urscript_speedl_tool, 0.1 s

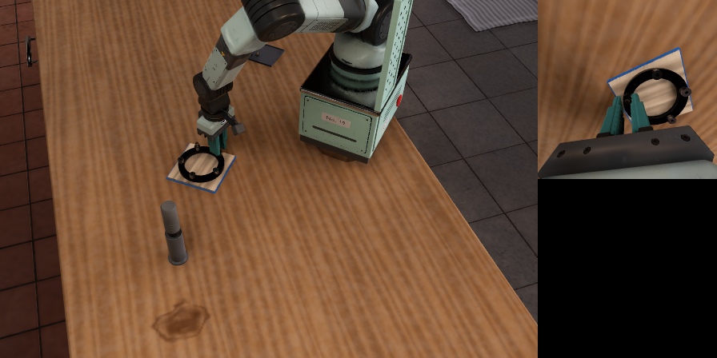R -131 1118 1101, -1 100 3, -59 2 -81, 17. Camera 1928, 0 75 66, 100 0 0

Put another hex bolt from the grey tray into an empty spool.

speedl(in_tool([-0.001, 0.001, -0.027, 0.00, 0.00, 0.00]), a=5)
rq_move(209)
